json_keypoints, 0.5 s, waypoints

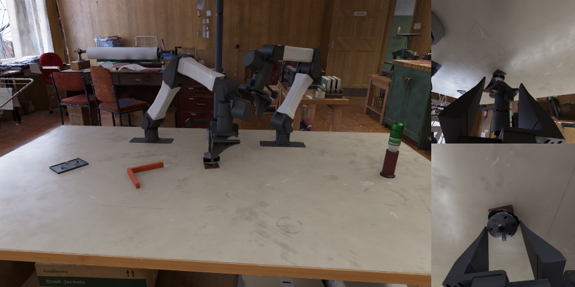R 317 3 52, 1 -5 -100, -97 -22 0, 64. L 180 162 169, 32 -36 -88, 77 64 2, 68. Camera 1361 104 476, -94 -8 -35, -8 100 0
{"right": {"points": [315.0, 9.8, 171.5, 357.7, 12.6, 51.7, 275.5, -6.2, 51.6]}, "left": {"points": [142.0, 204.8, 274.2, 214.0, 190.4, 169.6, 146.6, 134.0, 167.9]}}

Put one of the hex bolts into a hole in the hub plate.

{"right": {"points": [315.2, 10.2, 185.7, 357.9, 13.0, 65.9, 275.7, -5.8, 65.9]}, "left": {"points": [142.0, 205.0, 274.1, 214.3, 190.5, 169.6, 146.4, 133.8, 168.0]}}
